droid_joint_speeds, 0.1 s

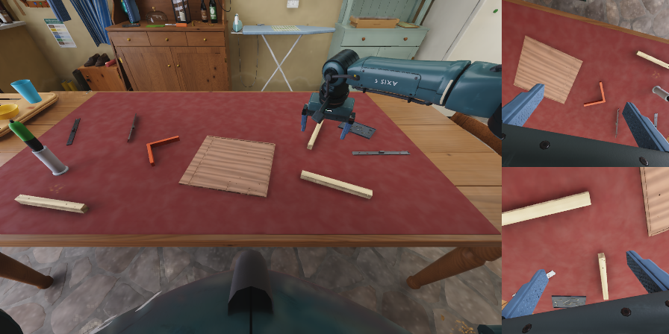R joints 100 29 -107 68 -91 76 -118, 625 -228 175, 24 -13 -96, 39 92 -2, 110. L joints 131 26 -107 49 -63 115 -156, 523 258 481, 0 1 -100, 0 100 1, 110. Torso joints 355. Base. Head 0 45. Camera 111 0 526, 71 0 -71, 0 -100 0

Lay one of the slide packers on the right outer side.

[-0.27, -0.20, 0.00, -0.63, -0.08, -0.31, -0.17, 0.00, 0.01, 0.00, 0.00, 0.01, 0.00, 0.00, 0.01, 0.00, 0.000, 0.000, 0.000, 0.00, 0.00, 0.00]
